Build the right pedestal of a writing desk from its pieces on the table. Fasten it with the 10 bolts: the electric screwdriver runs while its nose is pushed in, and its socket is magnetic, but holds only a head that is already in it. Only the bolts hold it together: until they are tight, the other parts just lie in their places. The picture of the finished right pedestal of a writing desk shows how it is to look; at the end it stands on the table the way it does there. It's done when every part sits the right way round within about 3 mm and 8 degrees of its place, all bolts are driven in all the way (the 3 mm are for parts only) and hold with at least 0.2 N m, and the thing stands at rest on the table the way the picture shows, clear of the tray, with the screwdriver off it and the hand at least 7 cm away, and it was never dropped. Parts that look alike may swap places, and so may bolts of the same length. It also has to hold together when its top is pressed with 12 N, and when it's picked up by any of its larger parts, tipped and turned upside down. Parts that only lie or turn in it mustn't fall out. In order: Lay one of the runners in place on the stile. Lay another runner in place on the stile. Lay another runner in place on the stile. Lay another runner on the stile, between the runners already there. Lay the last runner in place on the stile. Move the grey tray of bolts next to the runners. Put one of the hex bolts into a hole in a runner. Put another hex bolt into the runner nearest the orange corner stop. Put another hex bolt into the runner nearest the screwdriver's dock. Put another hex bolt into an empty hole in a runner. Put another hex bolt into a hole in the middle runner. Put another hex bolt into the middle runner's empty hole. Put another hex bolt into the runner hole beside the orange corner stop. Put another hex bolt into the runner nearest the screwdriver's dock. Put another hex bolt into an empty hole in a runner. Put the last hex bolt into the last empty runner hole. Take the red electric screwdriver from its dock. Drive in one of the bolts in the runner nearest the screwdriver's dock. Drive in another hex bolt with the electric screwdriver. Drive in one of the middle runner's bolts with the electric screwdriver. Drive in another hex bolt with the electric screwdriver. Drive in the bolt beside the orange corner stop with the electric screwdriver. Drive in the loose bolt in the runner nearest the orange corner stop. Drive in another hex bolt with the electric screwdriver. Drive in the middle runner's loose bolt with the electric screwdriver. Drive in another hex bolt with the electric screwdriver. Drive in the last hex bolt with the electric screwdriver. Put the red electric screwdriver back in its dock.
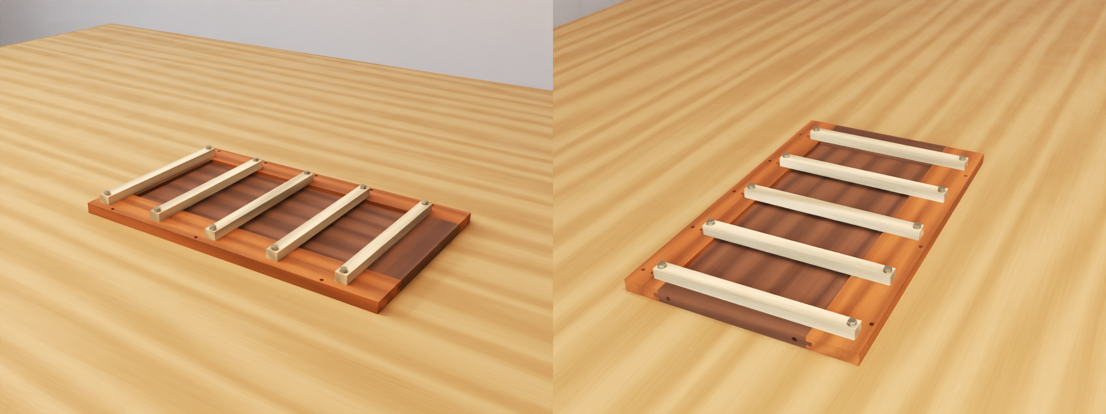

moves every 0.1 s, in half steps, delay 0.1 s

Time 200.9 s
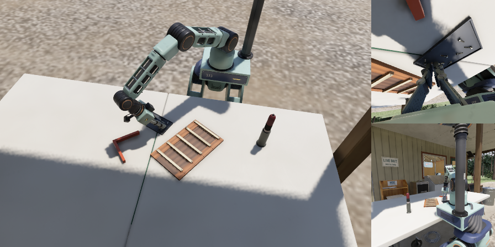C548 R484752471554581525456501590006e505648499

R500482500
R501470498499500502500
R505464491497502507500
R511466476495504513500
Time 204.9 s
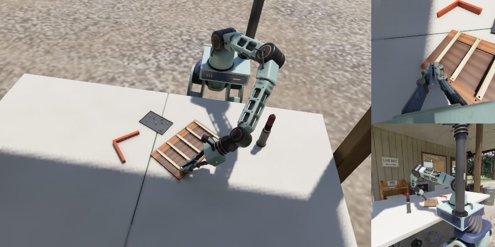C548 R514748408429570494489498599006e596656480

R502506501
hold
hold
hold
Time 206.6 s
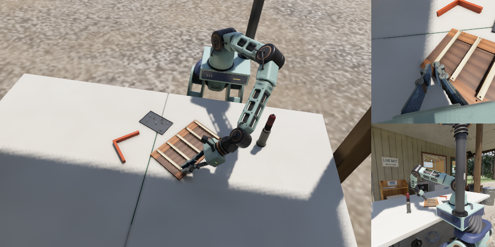C548 R514749408429570494489498599011e596657480

hold
hold
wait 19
R500494500
R499486502
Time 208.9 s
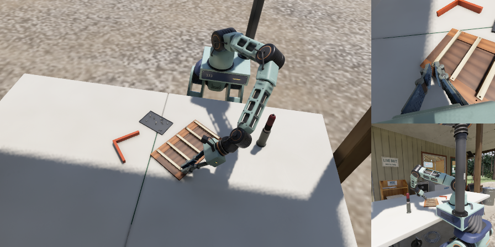C548 R514749408429570494489498599012e596657480

R496474509
R491468518
R484470537499500497500
R473478558500502494504
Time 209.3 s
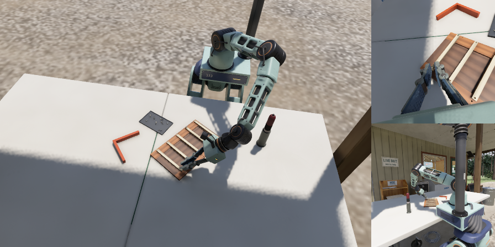C548 R513744410429570494489498599011e597652481

R462486575500502494500
R456494586501502492500
R454498591501502492500
R452500591501502492497
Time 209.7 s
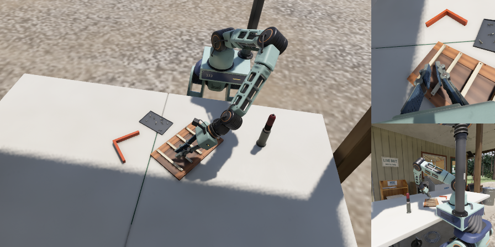C548 R505741425432573494490498599015e595640487

R453502593501502492500
R452500595501502492500
R453502593501502492500
R455506590501502492500
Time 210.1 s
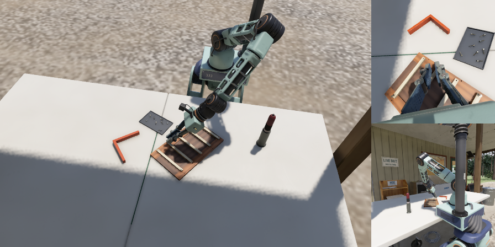C548 R495741445437577494490499600012e590630492

R463508580501502492500
R470510566500502494500
R479518543
R488524525
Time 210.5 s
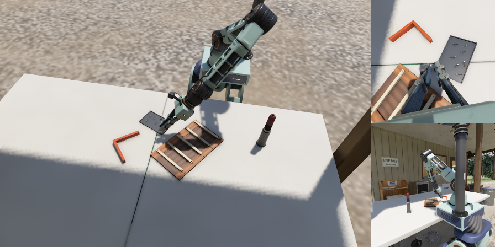C548 R486743462441581495491500600012e581623495

R496526509
R499524504
R497518501
R499510502501500498500
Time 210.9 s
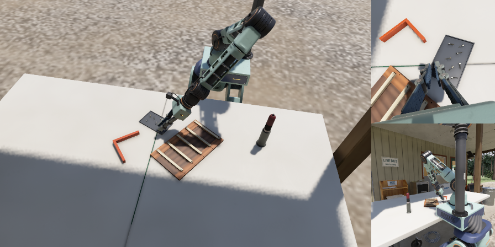C548 R485748466441581495491500600012e580626492

R500504500
R501502498
hold
hold
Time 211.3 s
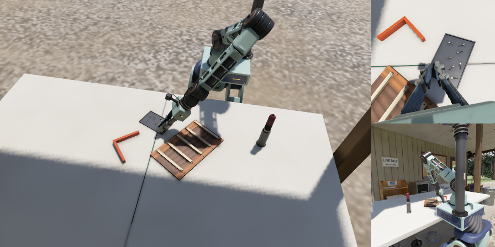C548 R485750466442581496491499600012e579627491

hold
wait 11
R500502504500494500500
R500506504500492500500
R499508504500494500500
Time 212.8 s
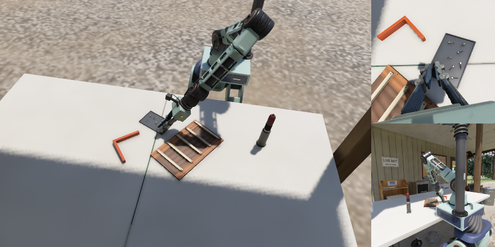C548 R485750466442581495490499599012e579627491

R499508502500496500497
R500506500
hold
hold
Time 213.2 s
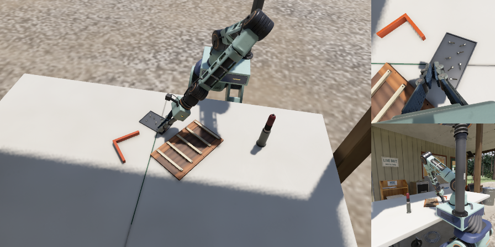C548 R484751467442581493487499599009e579627491

R498502499500500500497
hold
hold
hold
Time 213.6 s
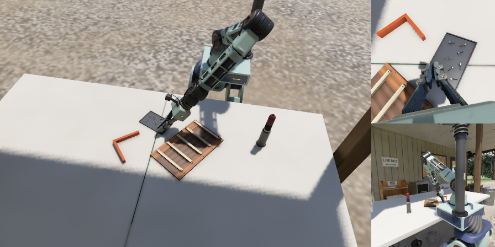C548 R484751467442581493487499599006e579628491

hold
hold
R500502500
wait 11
R500500500
R500494500
R500486500
R500474500
R506466502500502494500
R515468506501504486500
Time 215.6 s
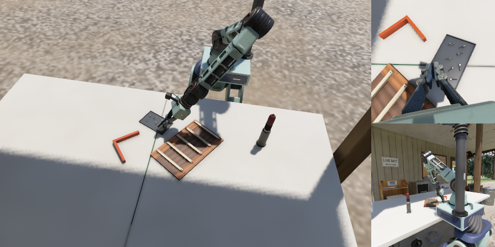C548 R484748467442581493487499599006e579625493

R522474511503506475500
R530484512504508467500
R535490514503508458500
R544494515504510452500
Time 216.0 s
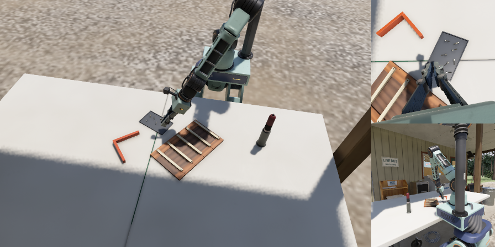C548 R489743469456590497491499600006e565613504

R547496516501510449500
R551500518500512444500
R555500519500512440500
R557502520497512435500
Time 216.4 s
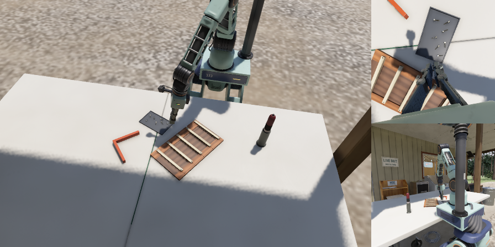C548 R499742472490600500499500600006e546608515

R559502521496514432500
R559500521494514431500
R559500521493512435500
R554504521493512440500
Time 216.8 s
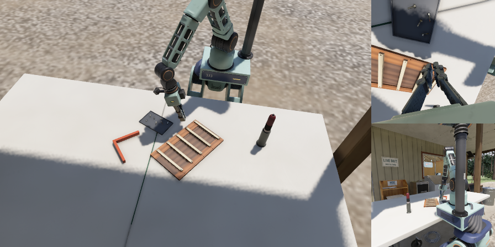C548 R511742477537593497508500600006e530612518

R547508518493512446500
R532514512494508461500
R521518508495506474500
R511522504
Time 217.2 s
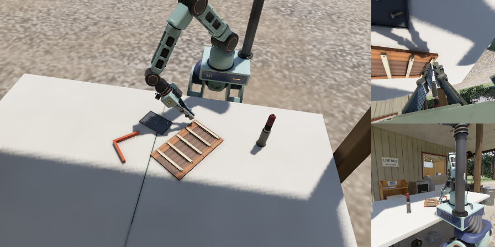C548 R521744481567573489515501599006e515620517

R504522501500502496500
R500514500
R498508499
R500504500
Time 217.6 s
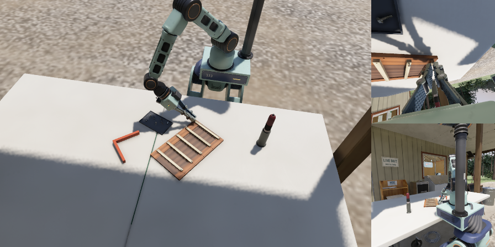C548 R522748481571569487517501599006e510625516

hold
hold
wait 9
R500502500
R501504498
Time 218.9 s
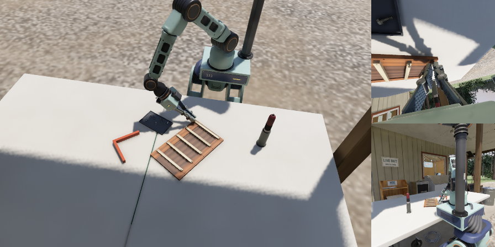C548 R522749481571569487517501599006e510625516

R501506498
R500506500
R500506500
hold
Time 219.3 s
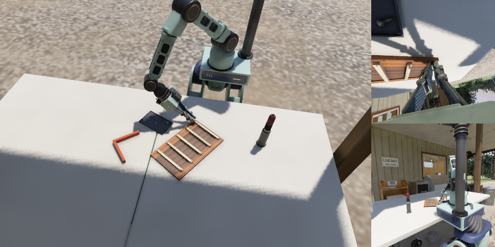C548 R522750481571569487517501599006e510626516

hold
hold
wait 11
R500500500500500500505
hold
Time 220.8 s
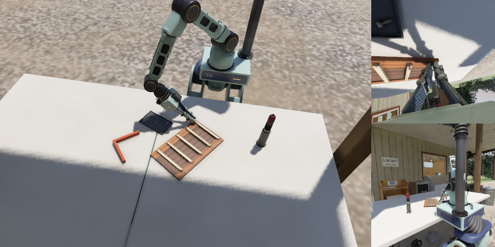C548 R522750481571569487517501599006e510626516

hold
hold
hold
hold
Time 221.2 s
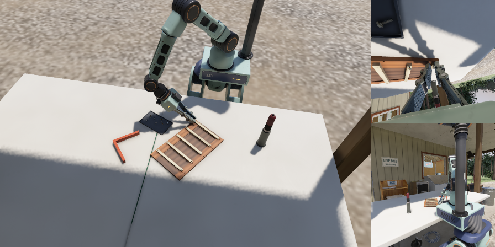C548 R522750481571569487517501599011e510626516

hold
hold
hold
hold
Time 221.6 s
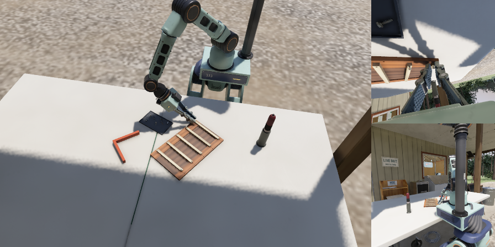C548 R522750481571569487517501599012e510626516

hold
hold
hold
hold
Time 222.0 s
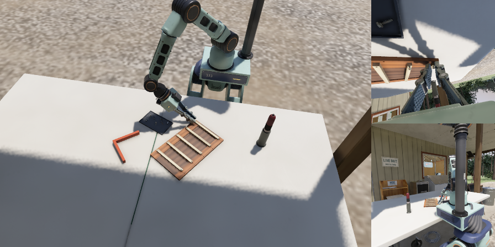C548 R522750481571569487517501599012e510626516

hold
hold
hold
hold
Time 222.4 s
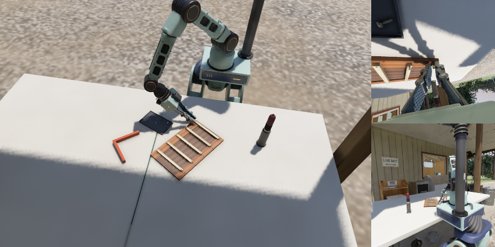C548 R522750481571569487517501599012e510626516

hold
hold
hold
hold
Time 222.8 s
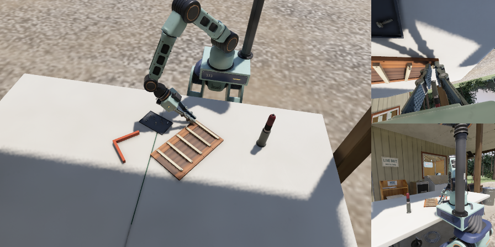C548 R522750481571569487517501599012e510626516

hold
hold
hold
R500496500
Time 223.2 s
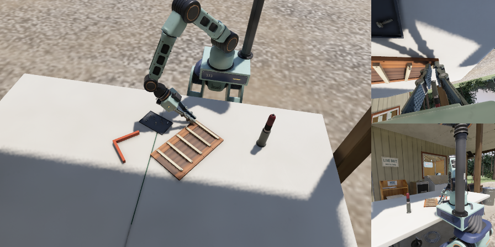C548 R522750481571569487517501599012e510626516

R500490500
R496482500500502500500
R489472502499506502500
R472470500500518504500
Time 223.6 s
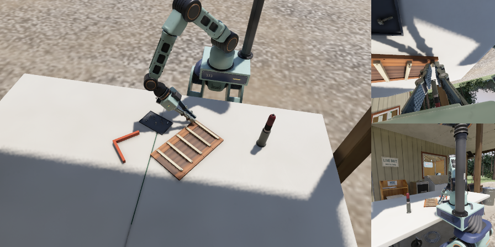C548 R522748481571569487517500598011e511624516

R450476496502532505504
R428486493503544508500
R410494493505554510500
R405498495505562510500
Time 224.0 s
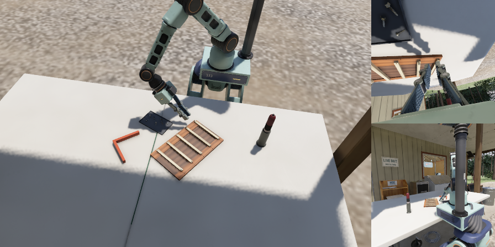C548 R512743480564572473538501592015e512620522

R405500495506562511497
R411504498507558509500
R423508498508548507500
R444514500506534507500
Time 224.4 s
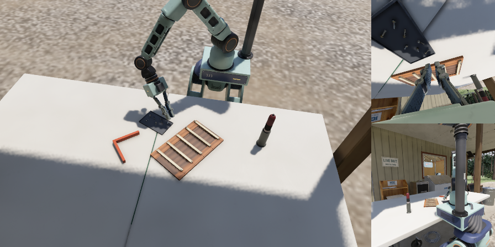C548 R492743479541578453575501567013e512617528

R468520500503520503500
R489526502501510503500
R497526501
R502520501
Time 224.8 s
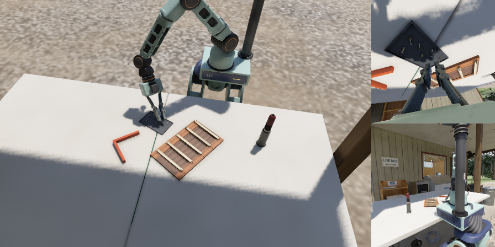C548 R484747479531580449585501552012e511618528

R500514500
R500508500
hold
hold
